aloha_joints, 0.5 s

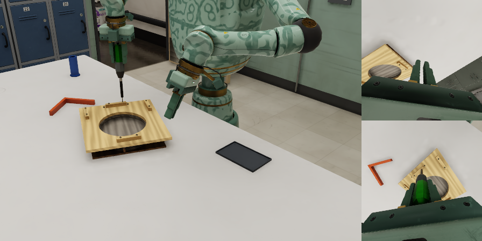R joints 89 24 -95 105 114 -101 74, 419 -64 983, 0 0 -100, -62 79 0, 30. L joints 43 60 -47 106 82 -80 -5, 507 327 943, 40 -14 -91, 84 45 30, 9. Torso joints 381. Base. Camera 1092 1045 1402, -58 -67 -46, -75 66 0
[0.744, 1.053, -0.812, 1.845, 1.424, -1.393, -0.092, 0.09, 1.552, 0.419, -1.665, 1.826, 1.984, -1.762, 1.299, 0.27, 0.381, 0.000, 0.000, 0.000]

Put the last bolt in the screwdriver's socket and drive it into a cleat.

[0.743, 1.053, -0.812, 1.846, 1.424, -1.392, -0.092, 0.09, 1.543, 0.417, -1.667, 1.821, 1.973, -1.757, 1.296, 0.14, 0.381, 0.000, 0.000, -0.001]
